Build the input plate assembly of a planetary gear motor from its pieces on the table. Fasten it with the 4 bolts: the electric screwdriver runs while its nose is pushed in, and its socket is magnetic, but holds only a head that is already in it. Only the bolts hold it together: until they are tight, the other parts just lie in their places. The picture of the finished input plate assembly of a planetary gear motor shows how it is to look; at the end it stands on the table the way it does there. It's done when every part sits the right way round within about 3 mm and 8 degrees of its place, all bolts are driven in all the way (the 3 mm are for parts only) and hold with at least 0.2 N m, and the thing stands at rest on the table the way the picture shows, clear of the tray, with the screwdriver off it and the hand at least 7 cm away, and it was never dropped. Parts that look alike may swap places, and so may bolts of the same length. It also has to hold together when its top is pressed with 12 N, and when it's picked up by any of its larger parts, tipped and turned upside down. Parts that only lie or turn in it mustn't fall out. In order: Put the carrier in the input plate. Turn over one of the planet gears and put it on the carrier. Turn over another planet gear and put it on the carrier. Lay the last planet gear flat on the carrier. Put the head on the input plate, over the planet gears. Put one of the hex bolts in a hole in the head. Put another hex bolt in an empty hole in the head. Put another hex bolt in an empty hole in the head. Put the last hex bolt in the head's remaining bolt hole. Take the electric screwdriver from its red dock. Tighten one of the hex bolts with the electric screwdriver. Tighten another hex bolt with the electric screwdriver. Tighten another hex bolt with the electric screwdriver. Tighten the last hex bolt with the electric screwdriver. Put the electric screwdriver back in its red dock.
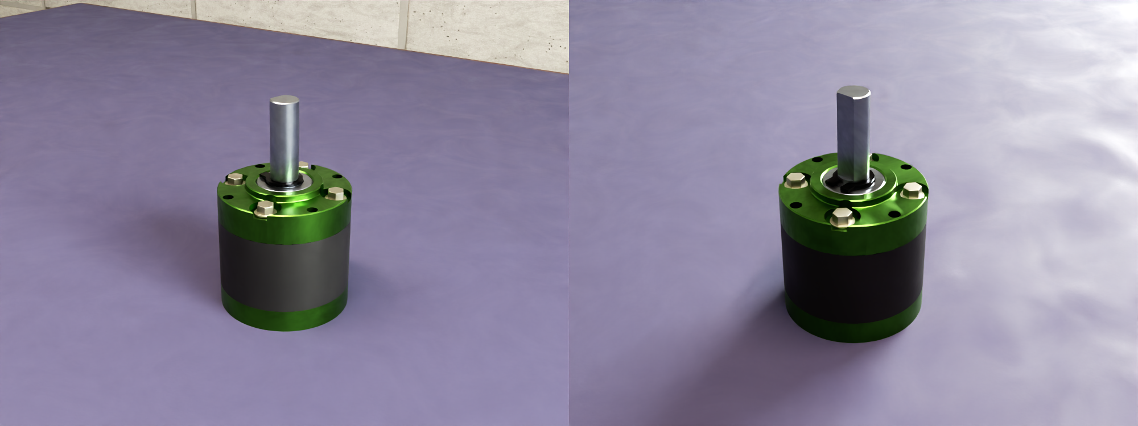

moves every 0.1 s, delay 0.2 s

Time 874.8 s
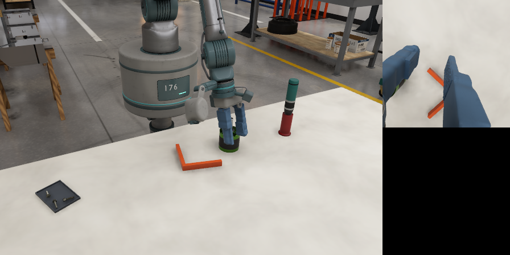C530 R530626443516596478424498435045e500486509

R457503466491514499500
R454503468490514500500
R452504471490514500500
R449504475490513501500
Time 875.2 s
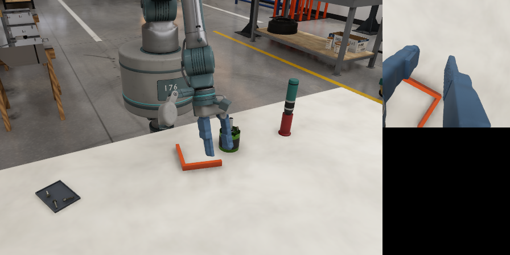C530 R515627429514592464411496454045e492489504

R446506479490513502500
R445507483490514502500
R445507485491514501500
R448507488492515500500
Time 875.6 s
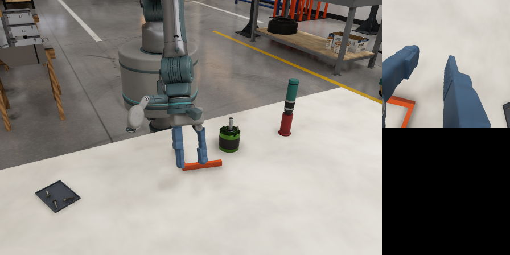C530 R495629418505587451404490473045e484492500

R453507491493517499500
R459505495493519499500
R464504498494519498500
R467504500495519498500
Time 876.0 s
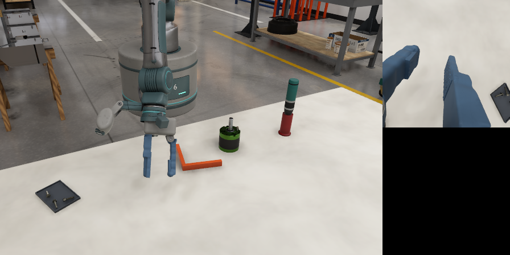C530 R473633412493581442401488495045e476497496

R469503501496519497500
R470504502496520497500
R470503503496520497500
R470504505496519498500
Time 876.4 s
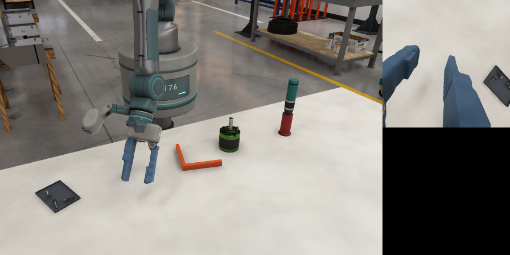C530 R459635412480578440403493523045e472500494

R470504506496519498500
R469504506496519499500
R468504505496520499500
R468505505496520499500
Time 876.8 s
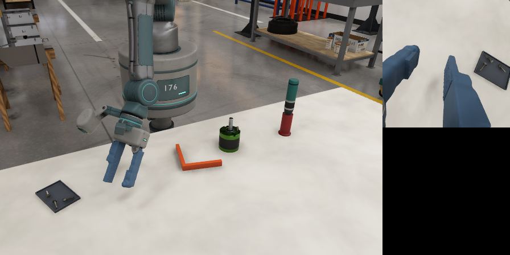C530 R447637413467575443413499549045e469503492

R467507506496519499500
R465507506495519500500
R463507507495520500500
R465507507496519499500
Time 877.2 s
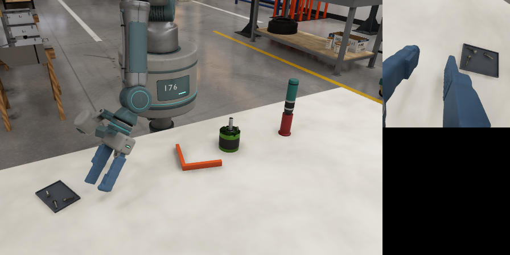C530 R433640415453573450430504571045e466507490

R467507507496517499500
R475508506497512500500
R484510505499506501500
R492508503500502501500
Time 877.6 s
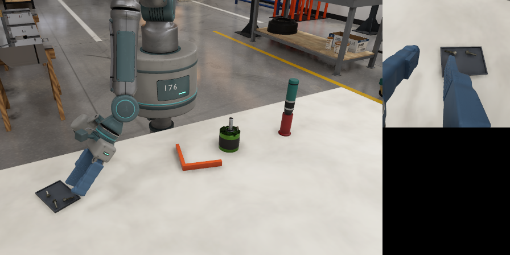C530 R419644418442571460451509587045e461513488

hold
R500499501
hold
hold
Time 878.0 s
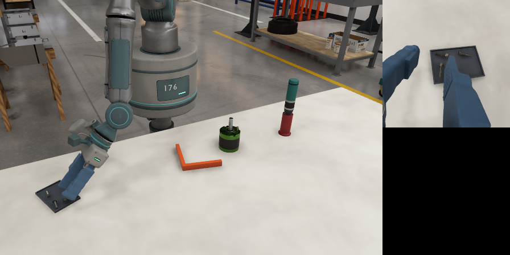C530 R414647419439570463456510589045e459517487

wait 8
R500500496
R501501489499501500500
R501502486
R502502487
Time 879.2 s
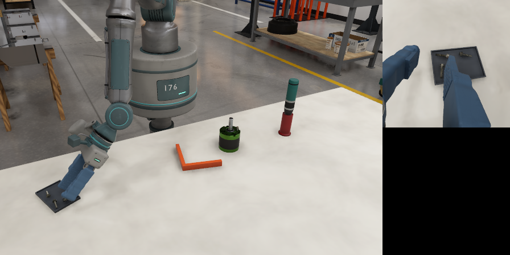C530 R414647417439570462456510589045e459518486

R501505491500500499500
R501506494
R500507497
R500506500
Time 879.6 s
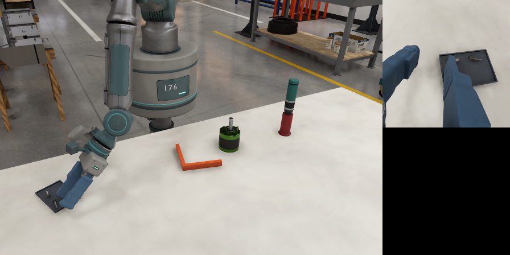C530 R414650412440570463457510590045e460522485

R500504502
R498500504
R497499505
R497498505
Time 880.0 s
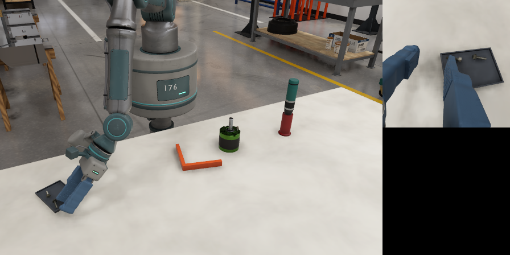C530 R414652411440570463457510590045e460525484

R497498505
R497498505
R498498506
R498498506
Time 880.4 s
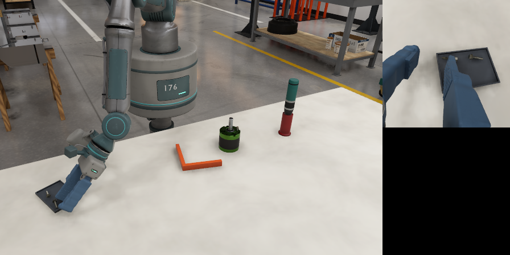C530 R413652413440571463457510590045e459524484

R499498504
hold
R501497500
R501496500
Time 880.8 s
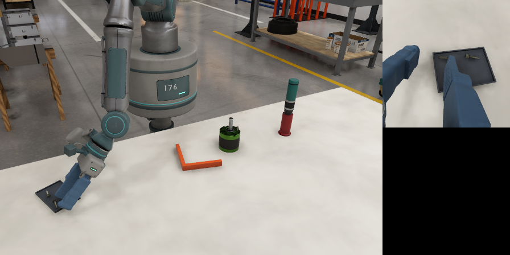C530 R412652414440570463457511589045e458523485

R501493500
R500491501
R500487501
R500486501
